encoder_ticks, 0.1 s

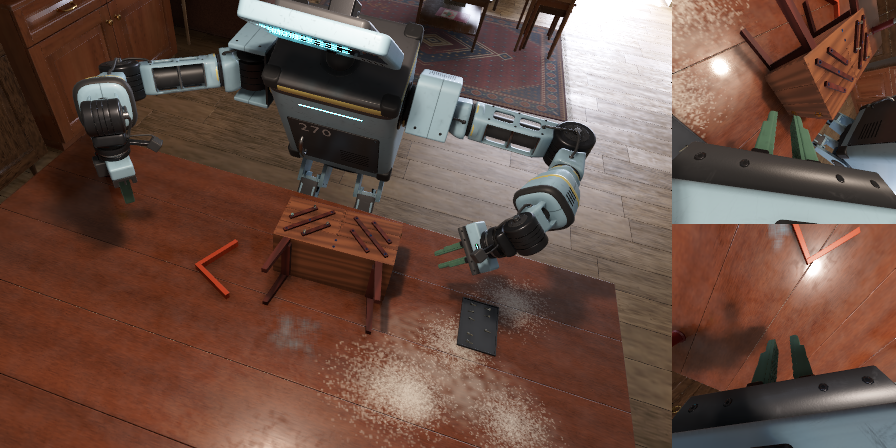R joints 115 57 -69 94 -91 108 -101, 524 -366 236, 0 0 -100, 67 74 -1, 18. L joints 50 93 -29 112 -48 72 -33, 379 367 169, -3 -67 -75, -68 -53 51, 20. Torso joints 384. Base. Camera 1159 258 1019, -67 -14 -73, -30 95 9
3354,2699,1262,3123,1017,3274,901,18,2615,3106,1722,3321,1501,2868,1677,20,384,0,0,2048

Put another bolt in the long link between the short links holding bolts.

3355,2699,1262,3123,1017,3274,901,18,2588,3138,1639,3248,1569,2816,1372,20,384,0,0,2048
